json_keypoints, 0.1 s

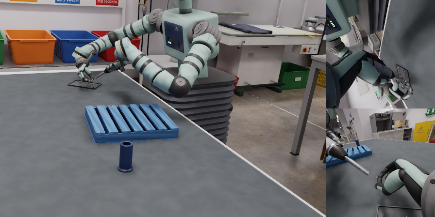R 516 -79 52, -44 65 -61, 81 58 3, 0, tips 15 34 90, 16 45 92, 5 37 57. L 443 8 143, 45 -67 -59, 87 48 12, 26, tips 14 -18 104, 21 -55 105, 5 -56 105. Base. Camera 1025 1567 567, -46 -82 -35, -88 46 9
{"right": {"points": [569.9, -157.6, 125.3, 508.3, -85.2, 51.4, 524.6, -73.6, 51.9], "thumb": [14.6, 34.2, 90.1], "index": [15.7, 44.8, 91.6], "middle": [5.4, 37.2, 56.6]}, "left": {"points": [389.1, 88.3, 213.9, 463.1, 18.9, 145.9, 423.4, -2.8, 140.2], "thumb": [13.6, -17.6, 104.4], "index": [20.9, -55.4, 105.4], "middle": [5.4, -56.1, 105.5]}, "base": [0.0, 0.0, 0.000]}

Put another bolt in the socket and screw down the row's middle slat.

{"right": {"points": [569.2, -157.1, 125.6, 507.7, -84.6, 51.7, 524.0, -73.0, 52.2], "thumb": [14.9, 35.5, 89.9], "index": [16.2, 42.8, 91.2], "middle": [5.3, 36.8, 57.1]}, "left": {"points": [388.5, 89.1, 214.3, 456.2, 15.2, 146.5, 428.9, 2.1, 140.6], "thumb": [13.6, -43.6, 96.4], "index": [18.9, -42.6, 101.2], "middle": [4.9, -41.9, 99.1]}, "base": [0.0, -0.2, 0.000]}
